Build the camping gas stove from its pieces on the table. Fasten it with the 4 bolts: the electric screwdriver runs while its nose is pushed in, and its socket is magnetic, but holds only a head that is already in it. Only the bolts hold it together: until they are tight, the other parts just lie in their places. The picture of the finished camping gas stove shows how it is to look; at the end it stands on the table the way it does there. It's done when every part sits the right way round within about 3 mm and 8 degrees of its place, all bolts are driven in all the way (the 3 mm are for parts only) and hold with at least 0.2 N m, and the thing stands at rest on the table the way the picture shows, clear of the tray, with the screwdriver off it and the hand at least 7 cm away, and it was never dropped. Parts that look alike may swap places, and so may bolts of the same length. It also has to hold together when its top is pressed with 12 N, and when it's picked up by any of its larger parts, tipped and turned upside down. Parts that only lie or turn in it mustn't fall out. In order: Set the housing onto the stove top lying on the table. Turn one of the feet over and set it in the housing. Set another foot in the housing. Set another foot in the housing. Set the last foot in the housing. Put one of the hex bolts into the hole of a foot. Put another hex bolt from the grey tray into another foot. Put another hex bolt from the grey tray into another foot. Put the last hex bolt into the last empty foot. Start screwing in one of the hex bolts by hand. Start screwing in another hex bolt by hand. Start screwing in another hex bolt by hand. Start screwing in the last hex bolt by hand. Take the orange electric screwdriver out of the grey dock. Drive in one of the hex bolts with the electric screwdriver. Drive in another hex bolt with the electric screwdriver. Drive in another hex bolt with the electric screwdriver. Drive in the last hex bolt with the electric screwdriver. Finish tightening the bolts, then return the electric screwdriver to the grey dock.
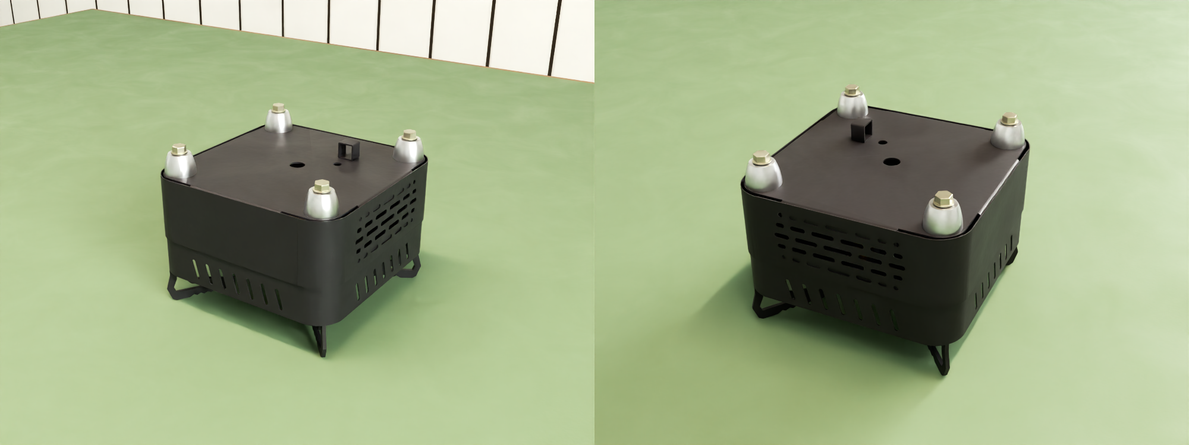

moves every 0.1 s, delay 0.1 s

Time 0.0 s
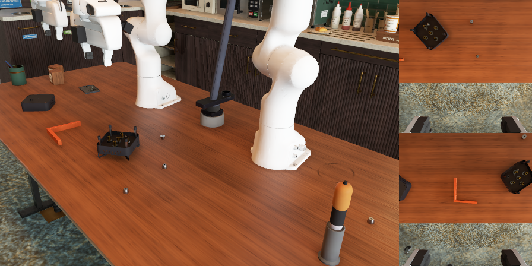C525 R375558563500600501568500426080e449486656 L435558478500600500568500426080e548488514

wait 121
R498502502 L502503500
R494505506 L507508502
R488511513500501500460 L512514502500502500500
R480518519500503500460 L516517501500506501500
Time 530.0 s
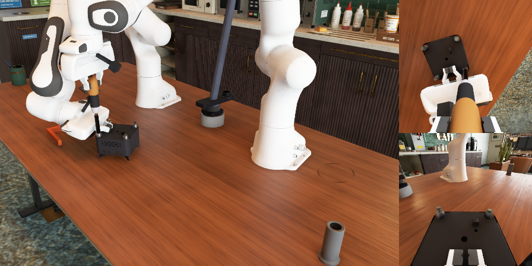C525 R425628528595525484483500401005e401517602 L417588518500600500458500409034e529494515

hold
hold
hold
L501507500
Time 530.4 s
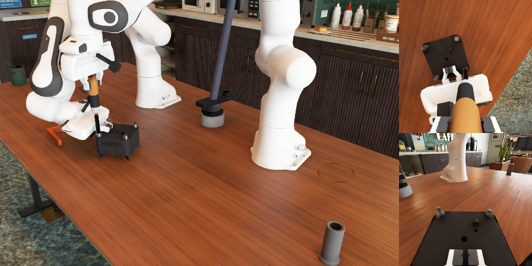C525 R425628528595525484483500401005e401517602 L417588518500600500458500409034e529494515

L500503500
L500498500
L500492500
L500484500
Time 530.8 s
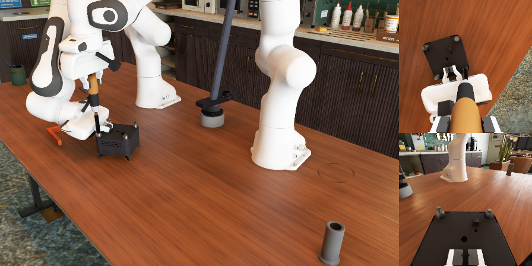C525 R425628528595525484483500401005e401517602 L417587518500600500458500409034e530494515

L501473499
L506471504
L514478511
L519487522
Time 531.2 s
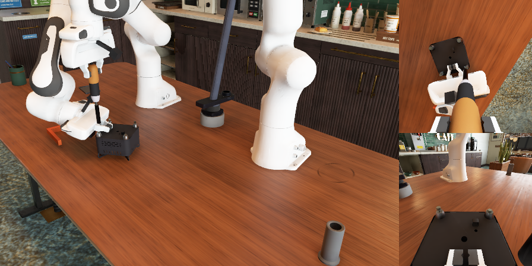C525 R425628528595525484483500401005e401517602 L420577521500600500458500409034e536491517

L521495529
L512499534
L498499535500500500500
L491500531
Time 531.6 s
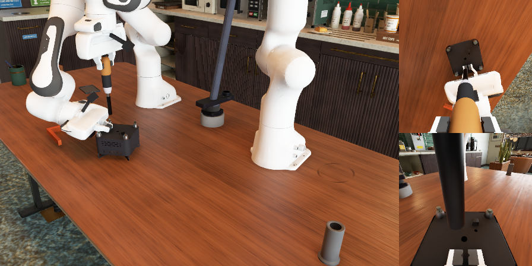C525 R425628528595525484483500401005e401517602 L425575532499600500458500409034e541489520

L490500522
L493500513
L496501508
L497500503
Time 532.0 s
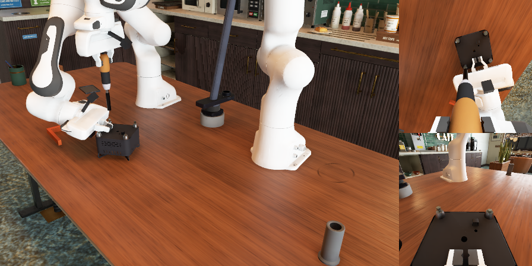C525 R425628528595525484483500401005e401517602 L422576541500600500458500409034e536491521

hold
L500500500
hold
hold
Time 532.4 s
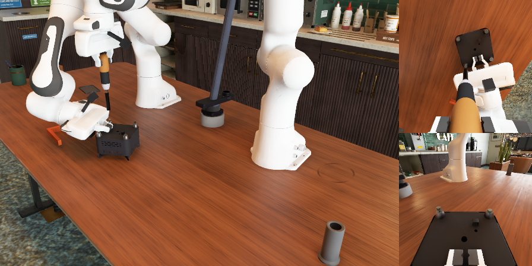C525 R425628528595525484483500401005e401517602 L421576542499600500458500409034e535491521

hold
hold
hold
hold
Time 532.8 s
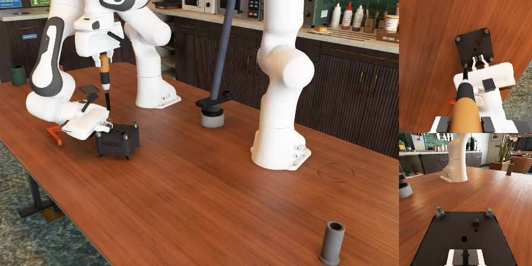C525 R425628528595525484483500401005e401517602 L421576542499600500458500409034e535491521

hold
hold
hold
hold
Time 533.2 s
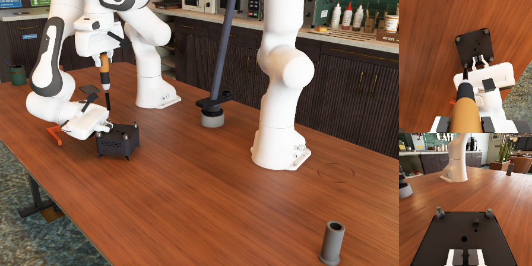C525 R425628528595525484483500401005e401517602 L421576542499600500458500409034e535491521

hold
hold
hold
hold
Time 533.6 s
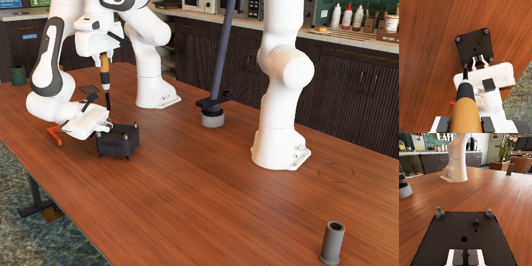C525 R425628528595525484483500401005e401517602 L421576542499600500458500409034e535491521

hold
hold
hold
hold
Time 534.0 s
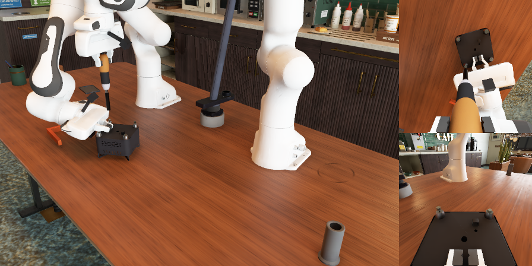C525 R425628528595525484483500401005e401517602 L421576542499600500458500409034e535491521

hold
hold
hold
hold
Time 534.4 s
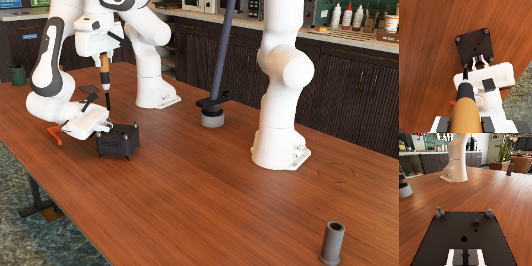C525 R425628528595525484483500401005e401517602 L421576542499600500458500409034e535491521

hold
hold
hold
hold
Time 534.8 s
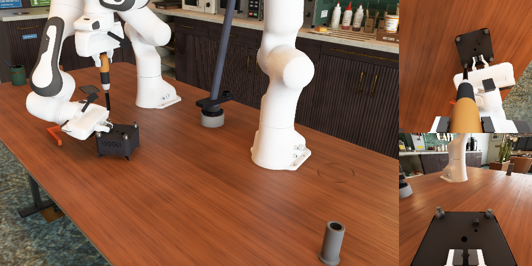C525 R425628528595525484483500401005e401517602 L421576542499600500458500409034e535491521

hold
hold
hold
hold
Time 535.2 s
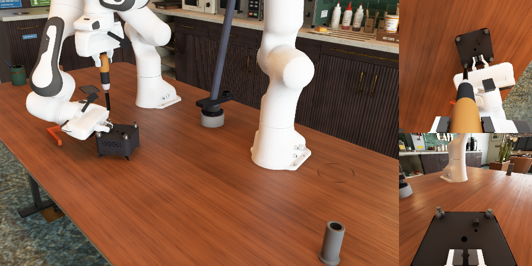C525 R425628528595525484483500401005e401517602 L421576542499600500458500409034e535491521

hold
hold
hold
hold
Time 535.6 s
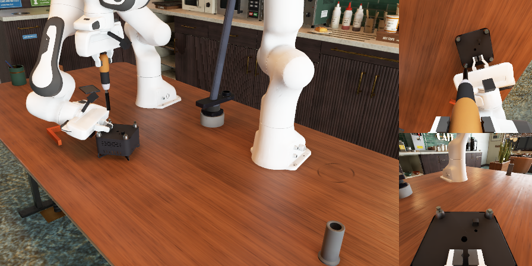C525 R425628528595525484483500401005e401517602 L421576542499600500458500409034e535491521

hold
hold
hold
hold
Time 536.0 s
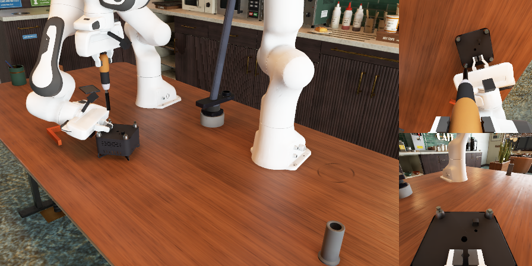C525 R425628528595525484483500401005e401517602 L421576542499600500458500409034e535491521

hold
hold
hold
hold
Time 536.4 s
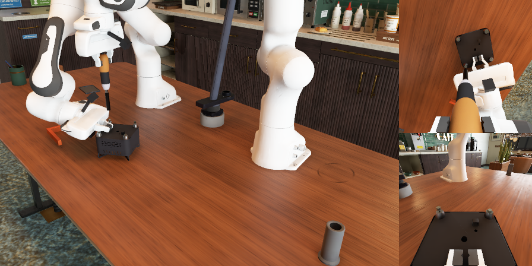C525 R425628528595525484483500401005e401517602 L421576542499600500458500409034e535491521

hold
L500501500
L500503500
L500507500
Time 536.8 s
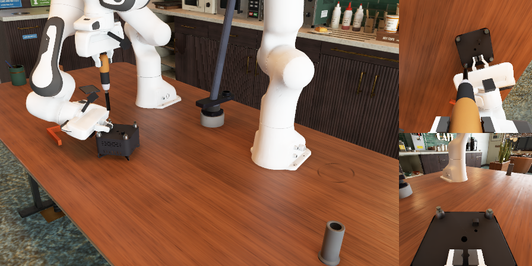C525 R425628528595525484483500401005e401517602 L421577542500600500458500409034e535491520

L499512500
L499513500
L501510500
L501506500
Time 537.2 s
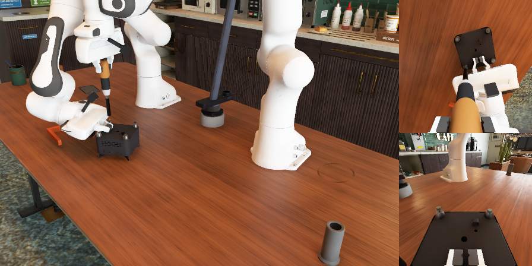C525 R425628528595525484483500401005e401517602 L421581542500600500458500409034e533492520

L500505499
L499503499
L499502499
L500501500
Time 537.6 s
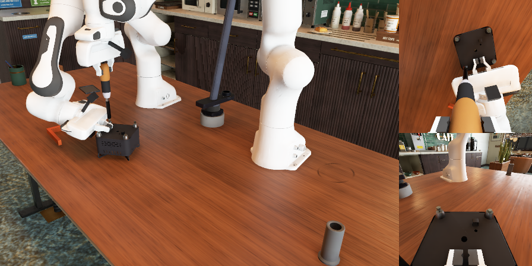C525 R425628528595525484483500401005e401517602 L421584541500600500458500409034e533492520

L500501500
hold
hold
hold
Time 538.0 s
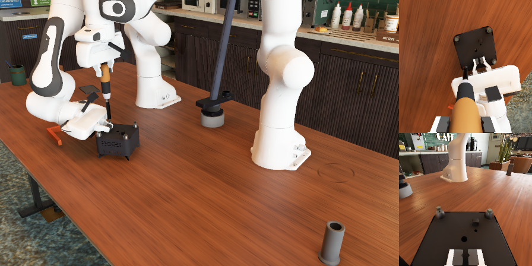C525 R425628528595525484483500401005e401517602 L421584541500600500458500409034e532492520

hold
hold
hold
hold
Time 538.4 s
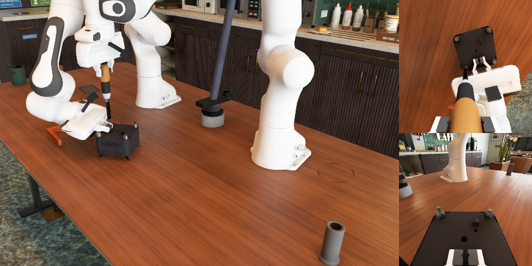C525 R425628528595525484483500401005e401517602 L421584541499600500458500409034e532492520

hold
hold
hold
hold
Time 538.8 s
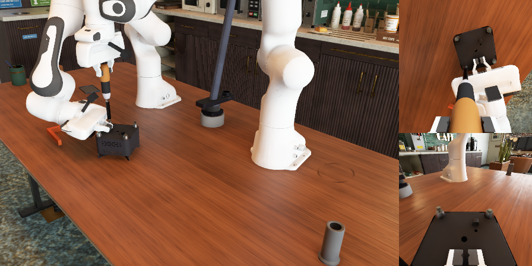C525 R425628528595525484483500401005e401517602 L421584541499600500458500409034e532492520

L500499500
L501498500
hold
hold
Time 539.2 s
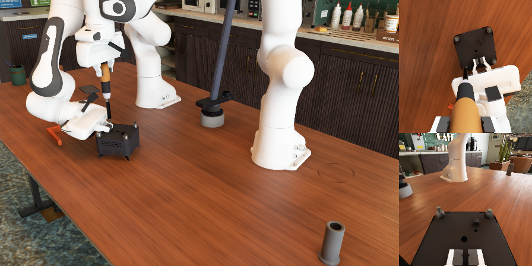C525 R425628528595525484483500401005e401517602 L421584541499600500458500409034e533492520

hold
hold
hold
hold
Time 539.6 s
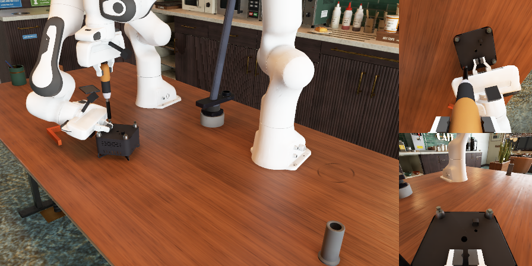C525 R425628528595525484483500401005e401517602 L421584541499600500458500409034e533492520

hold
hold
hold
hold
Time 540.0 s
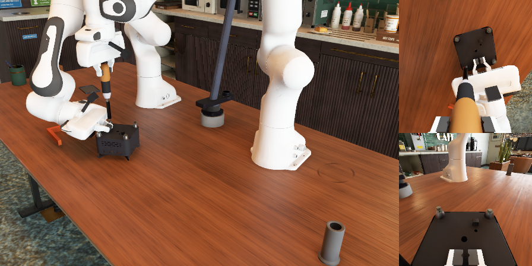C525 R425628528595525484483500401005e401517602 L421584541499600500458500409034e533492520

L499499500
L499499501
L499500501
L499500501500500501500
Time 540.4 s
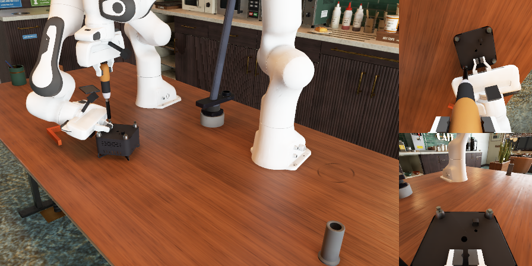C525 R425628528595525484483500401005e401517602 L421584542499600500458500409034e532492520

hold
hold
hold
hold
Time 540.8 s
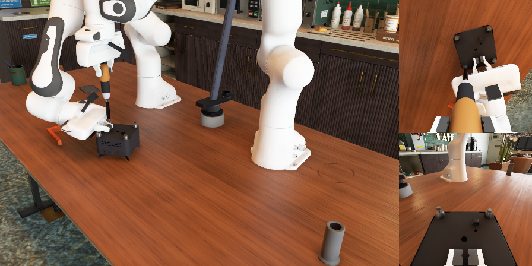C525 R425628528595525484483500401005e401517602 L421584542499600500458499409034e533492520

hold
hold
hold
hold
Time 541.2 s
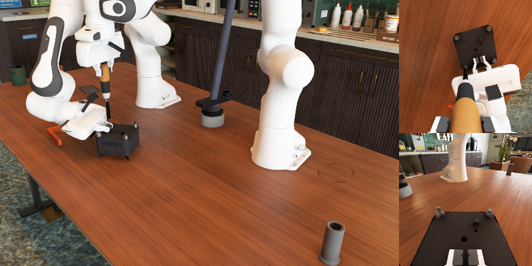C525 R425628528595525484483500401005e401517602 L421584542499600500458499409034e533492520

hold
L501499500
L502499499
hold
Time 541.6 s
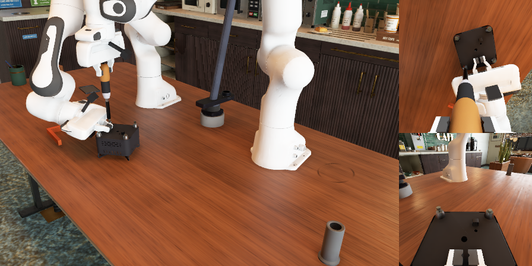C525 R425628528595525484483500401005e401517602 L421584542499600500458499409034e533492520

hold
hold
hold
hold
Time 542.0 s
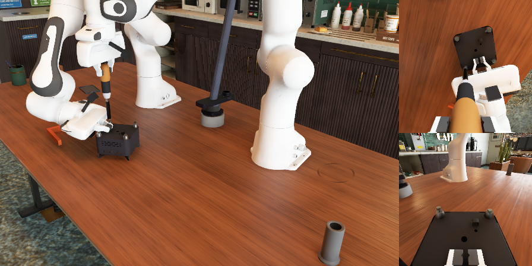C525 R425628528595525484483500401005e401517602 L421584541499600500458499409034e533492520

hold
hold
hold
hold
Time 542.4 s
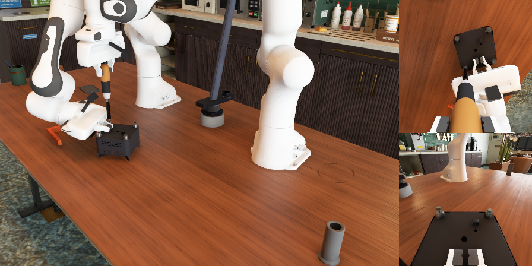C525 R425628528595525484483500401005e401517602 L421584541499600500458499409034e533492520

hold
L500501500
L500504500
L500506500
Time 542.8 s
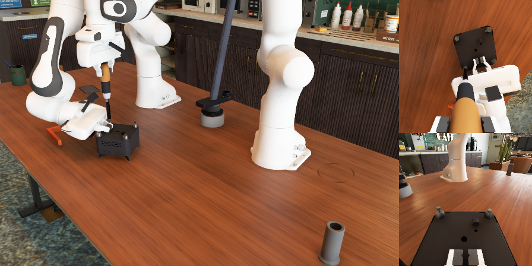C525 R425628528595525484483500401005e401517602 L421585542499600500458499409034e533492520

L500507500
L500508500
L501507500
hold
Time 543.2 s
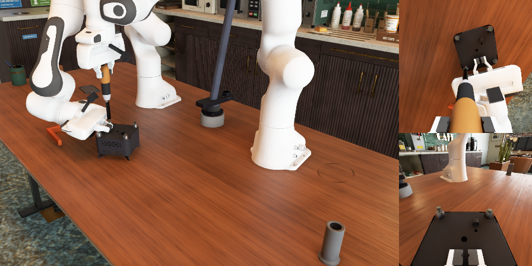C525 R425628528595525484483500401005e401517602 L421586542499600501458500409034e532492520

L501507498
L500508498
L500507499
hold
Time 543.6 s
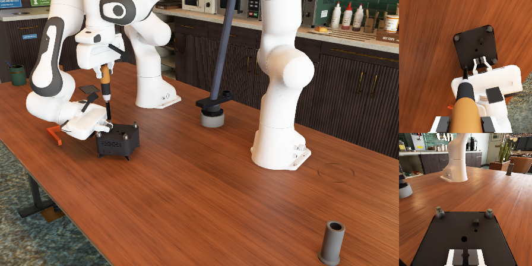C525 R425628528595525484483500401005e401517602 L421586542499600500459499409034e532492520

L501507499
hold
L501508499
hold
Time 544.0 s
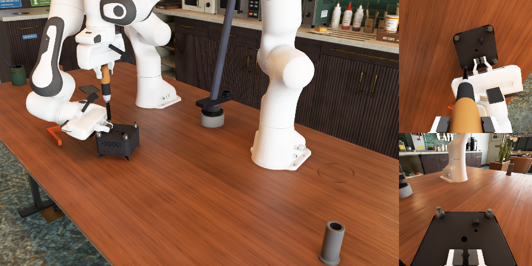C525 R425628528595525484483500401005e401517602 L421586542499600500458500409034e532492520

L501508500
hold
L501508500
hold
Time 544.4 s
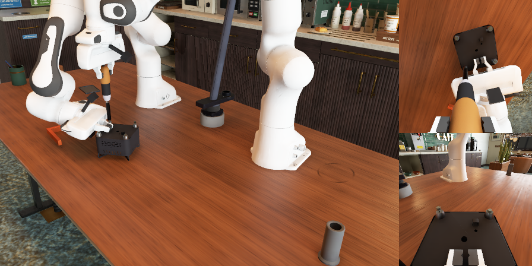C525 R425628528595525484483500401005e401517602 L421586542499600500459499409034e532493520

hold
hold
hold
hold
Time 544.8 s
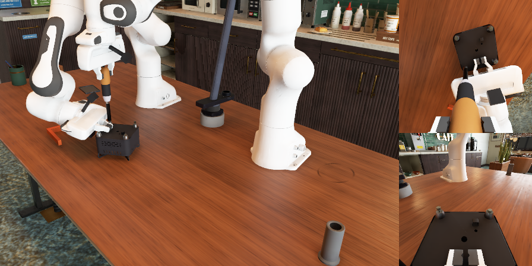C525 R425628528595525484483500401005e401517602 L421587542498600500459500409034e532493520

L501505499
L501507499
hold
L501507500
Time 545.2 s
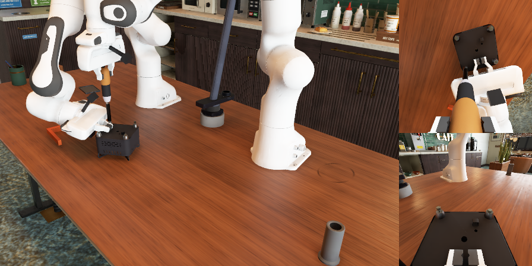C525 R425628528595525484483500401005e401517602 L421587542499600500458500409034e532493520

L501508500
hold
L501508499
hold
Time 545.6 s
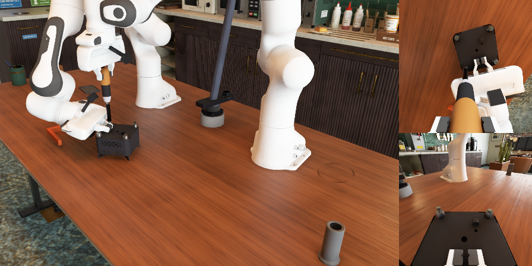C525 R425628528595525484483500401005e401517602 L421587542499600500458500409034e531493520

hold
L501508500
hold
hold
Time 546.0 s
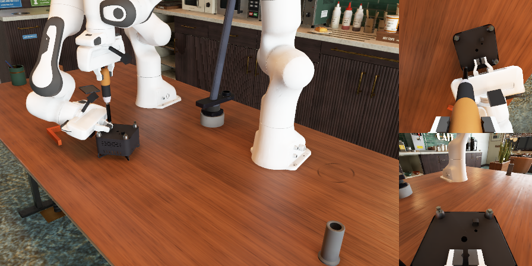C525 R425628528595525484483500401005e401517602 L421588542499600500459500409034e531493520

L501508499
hold
hold
hold
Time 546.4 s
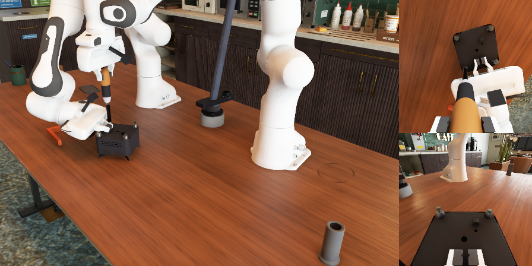C525 R425628528595525484483500401005e401517602 L421588542499600500458500409034e531493520

L501508500
hold
hold
L501508499
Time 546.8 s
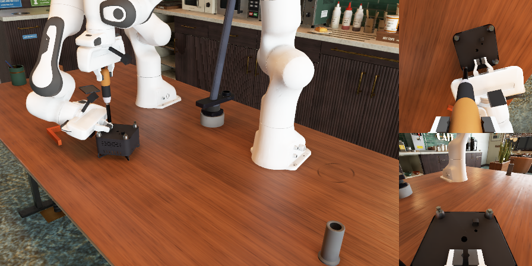C525 R425628528595525484483500401005e401517602 L421588542499600500459500409034e531493520

hold
L501508499
hold
L501509500
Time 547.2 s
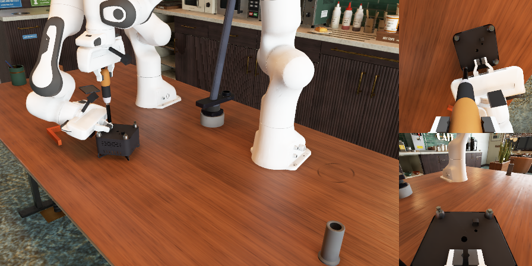C525 R425628528595525484483500401005e401517602 L421588542499600500459500409034e531493520

hold
hold
L502508499
hold
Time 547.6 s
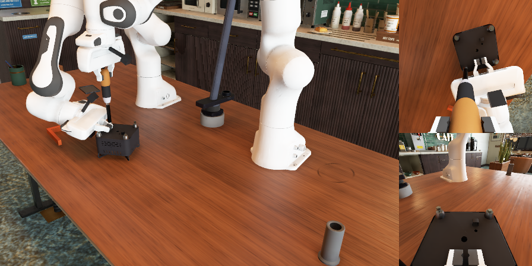C525 R425628528595525484483500401005e401517602 L421588542499600500459500409034e531493520

hold
L501508500
hold
hold
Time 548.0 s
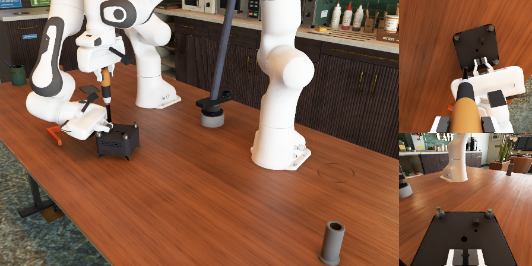C525 R425628528595525484483500401005e401517602 L421588542499600500459500409034e531493520

hold
hold
hold
Le496502495
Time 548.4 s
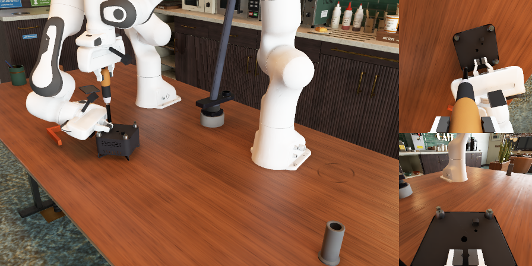C525 R425628528595525484483500401005e401517602 L421588542499600500459500409034e531493520

hold
hold
hold
hold
